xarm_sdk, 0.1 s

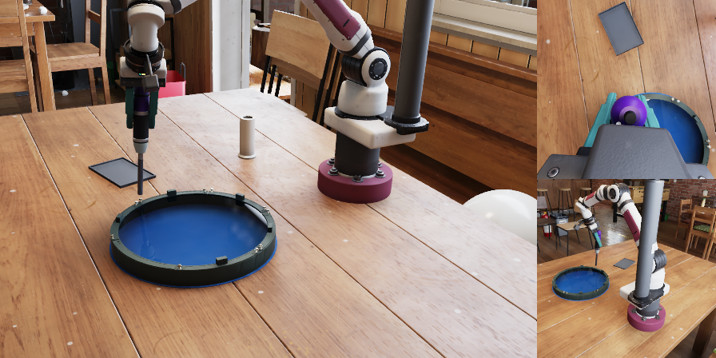R 470 -84 198, -2 -37 -93, -97 24 -7, 30. Camera 787 1018 585, -44 -80 -41, -88 47 3
arm.set_servo_cartesian([470.3, -84.3, 198.5, -175.6, -21.5, -105.6])
arm.set_gripper_position(321)

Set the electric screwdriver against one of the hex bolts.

arm.set_servo_cartesian([464.9, -85.6, 194.6, -174.0, -19.5, -106.2])
arm.set_gripper_position(0)
